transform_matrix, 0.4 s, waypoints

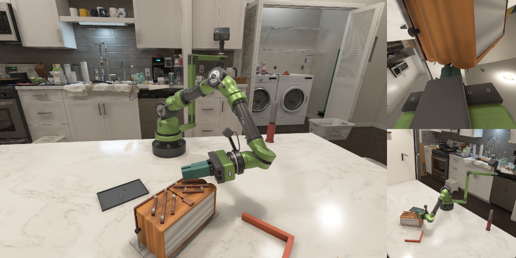R 342 -263 136, -68 -72 -15, 72 -69 3, 6. Camera 634 -599 417, -59 74 -33, 78 62 0
matrix: 0.126 0.724 -0.678 0.342 0.093 -0.690 -0.718 -0.263 -0.988 0.027 -0.154 0.136; gripper: 0.006

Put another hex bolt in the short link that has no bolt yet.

matrix: 0.126 0.724 -0.678 0.342 0.093 -0.690 -0.718 -0.263 -0.988 0.027 -0.154 0.132; gripper: 0.000
